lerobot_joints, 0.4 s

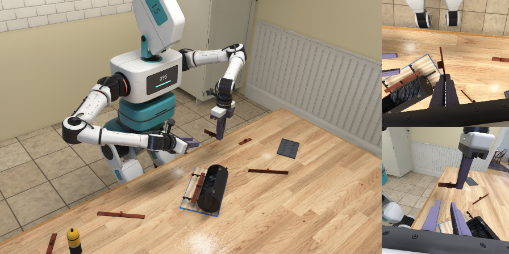R joints 85 65 -95 111 -35 45 -73, 421 -80 181, 0 89 -45, 100 -1 -1, 28. L joints 111 16 -104 86 -69 84 -108, 471 45 176, 0 0 -100, -9 100 0, 4. Torso joints 290. Base. Camera 1204 -1067 1094, -53 65 -55, 75 66 6
{"right_j1.pos": 85.1, "right_j2.pos": 64.5, "right_j3.pos": -94.7, "right_j4.pos": 110.6, "right_j5.pos": -35.1, "right_j6.pos": 44.8, "right_j7.pos": -73.3, "right_grip.pos": 22, "left_j1.pos": 111.5, "left_j2.pos": 16.4, "left_j3.pos": -104.5, "left_j4.pos": 86.5, "left_j5.pos": -68.9, "left_j6.pos": 83.9, "left_j7.pos": -108.5, "left_grip.pos": 3, "t1.pos": 290.0, "forward.pos": 0.0, "left.pos": 0.0, "turn_left.pos": 0.0}

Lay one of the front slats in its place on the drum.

{"right_j1.pos": 67.0, "right_j2.pos": 60.8, "right_j3.pos": -86.0, "right_j4.pos": 104.1, "right_j5.pos": -15.8, "right_j6.pos": 44.5, "right_j7.pos": -98.5, "right_grip.pos": 22, "left_j1.pos": 110.4, "left_j2.pos": 9.8, "left_j3.pos": -102.6, "left_j4.pos": 81.5, "left_j5.pos": -69.0, "left_j6.pos": 84.4, "left_j7.pos": -111.2, "left_grip.pos": 0, "t1.pos": 288.8, "forward.pos": 0.0, "left.pos": 0.0, "turn_left.pos": 0.0}
